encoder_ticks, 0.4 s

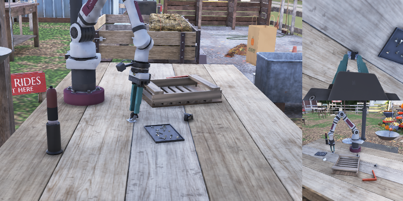R joints 42 33 121 -25 33 -67, 223 -247 43, -12 -7 -99, 50 -87 0, 23. Camera 271 -1607 475, 1 96 -28, 100 0 2
2530,2428,3424,1768,2423,1285,23

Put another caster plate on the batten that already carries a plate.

2531,2441,3423,1765,2409,1295,23
